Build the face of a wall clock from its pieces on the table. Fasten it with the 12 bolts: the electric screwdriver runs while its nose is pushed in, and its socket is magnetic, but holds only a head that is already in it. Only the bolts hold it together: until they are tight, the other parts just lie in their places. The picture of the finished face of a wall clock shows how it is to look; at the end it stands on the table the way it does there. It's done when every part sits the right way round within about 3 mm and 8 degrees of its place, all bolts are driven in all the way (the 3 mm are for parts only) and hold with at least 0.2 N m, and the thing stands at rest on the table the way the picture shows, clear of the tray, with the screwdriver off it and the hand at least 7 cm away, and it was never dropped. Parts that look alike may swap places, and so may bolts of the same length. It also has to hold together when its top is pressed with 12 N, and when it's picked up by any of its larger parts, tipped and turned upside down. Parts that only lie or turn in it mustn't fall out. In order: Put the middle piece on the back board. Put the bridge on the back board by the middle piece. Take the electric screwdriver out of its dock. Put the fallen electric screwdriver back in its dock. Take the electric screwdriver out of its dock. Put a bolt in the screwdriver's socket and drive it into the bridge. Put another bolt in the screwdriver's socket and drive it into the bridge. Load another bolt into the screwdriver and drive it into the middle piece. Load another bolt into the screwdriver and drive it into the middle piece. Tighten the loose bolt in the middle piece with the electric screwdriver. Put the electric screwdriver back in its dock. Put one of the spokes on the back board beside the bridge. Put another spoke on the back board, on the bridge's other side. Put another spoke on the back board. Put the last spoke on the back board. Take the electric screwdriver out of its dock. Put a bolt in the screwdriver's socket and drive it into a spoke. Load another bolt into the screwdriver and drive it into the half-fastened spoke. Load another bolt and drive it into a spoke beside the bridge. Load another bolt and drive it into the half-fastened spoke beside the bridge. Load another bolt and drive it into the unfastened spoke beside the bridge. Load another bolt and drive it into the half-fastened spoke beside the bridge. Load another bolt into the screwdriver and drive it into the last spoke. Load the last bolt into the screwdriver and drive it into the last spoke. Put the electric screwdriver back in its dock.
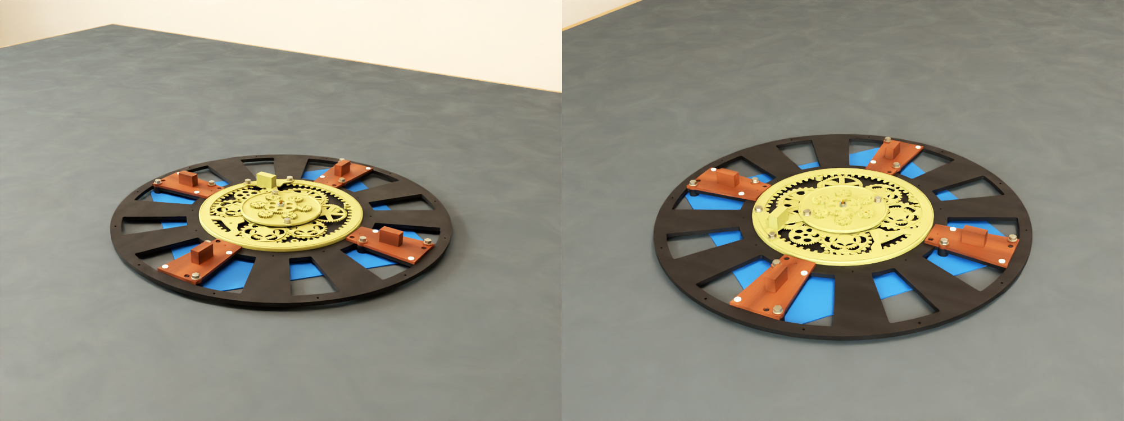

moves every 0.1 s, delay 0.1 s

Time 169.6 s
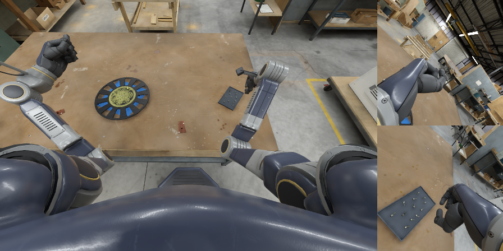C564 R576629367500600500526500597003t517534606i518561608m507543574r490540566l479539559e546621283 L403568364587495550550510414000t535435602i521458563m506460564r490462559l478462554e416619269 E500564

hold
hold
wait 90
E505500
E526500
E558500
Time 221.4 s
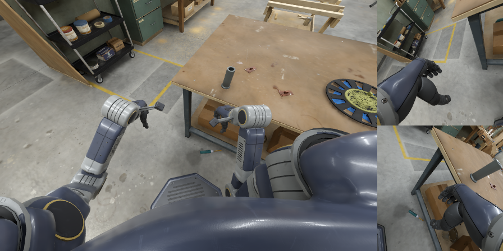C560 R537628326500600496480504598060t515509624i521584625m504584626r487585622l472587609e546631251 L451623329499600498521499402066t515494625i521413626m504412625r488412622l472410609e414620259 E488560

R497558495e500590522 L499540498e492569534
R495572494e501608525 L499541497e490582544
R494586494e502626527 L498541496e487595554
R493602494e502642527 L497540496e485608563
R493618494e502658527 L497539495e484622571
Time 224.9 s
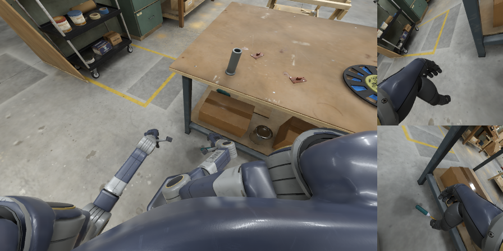C560 R536690325499600500479500598060t515509624i521584625m504584626r487585622l472587609e494608253 L451683329500600500521500402066t515494625i521413626m504412625r488412622l472410609e421627233 E488560

R500500500
hold
hold
L501500499
hold
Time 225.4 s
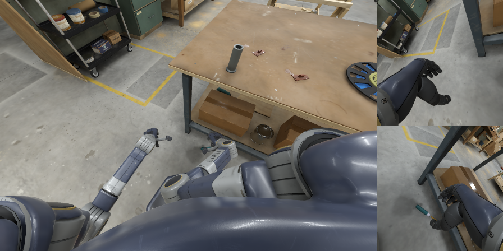C560 R536689325499600500479500598060t515509624i521584625m504584626r487585622l472587609e494607253 L451681329500600500521500402066t515494625i521413626m504412625r488412622l472410609e420627233 E488560

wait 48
R500499500 L500499500
hold
Re498504500 Le499506500
hold
Re497507500 Le499510501
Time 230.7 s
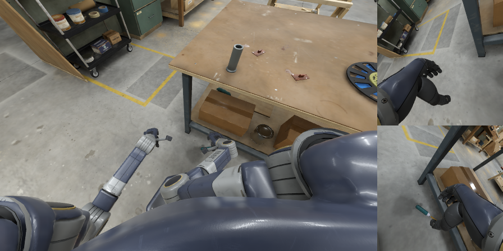C560 R536688325499600500479500598060t515509624i521584625m504584626r487585622l472587609e493607253 L451680329500600500521500402066t515494625i521413626m504412625r488412622l472410609e420627233 E488560

Le499512501
Re496509500 L500499499e499514501
R500498500e496508500 Le500513501
Re496510500 Le500515502
Re495511501 Le500517502
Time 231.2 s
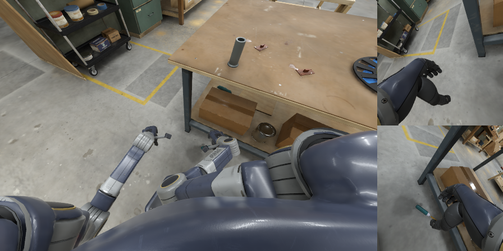C560 R536681325499600500479500598060t515509624i521584625m504584626r487585622l472587609e491604253 L451673329500600500521500402066t515494625i521413626m504412625r488412622l472410609e420627234 E488560

Re495511501 Le501518503
Re495512501 Le501519503
Re495513501 Le501520504
Re495514501 Le501521505
Re496515501 Le501521506
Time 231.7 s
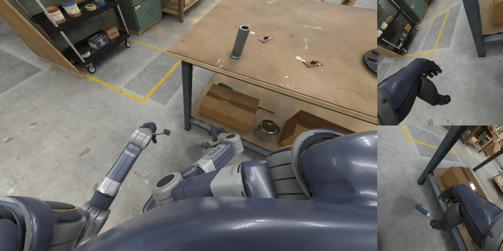C560 R536671325500600500479500598060t515509624i521584625m504584626r487585622l472587609e489601253 L451664329500600500521500402066t515494625i521413626m504412625r488412622l472410609e420627235 E488560

Re496516501 Le500521508
Re496516502 Le498521510
Re496517503 Le496521511
Re496517503 Le495520512
Re496518503 Le494520514
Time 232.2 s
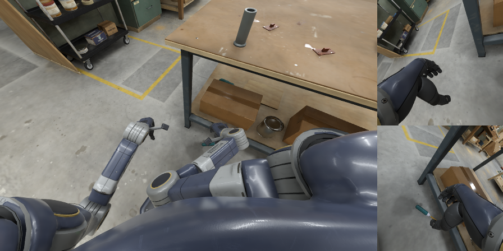C560 R536659325499600500479500598060t515509624i521584625m504584626r487585622l472587609e486597254 L451652329500600500521500402066t515494625i521413626m504412625r488412622l472410609e419626239 E488560

Re496518503 Le493519515
Re497518504 Le492518517
Re497518505 Le491517517
Re497518505 Le492516518
Re498518505 Le492514518
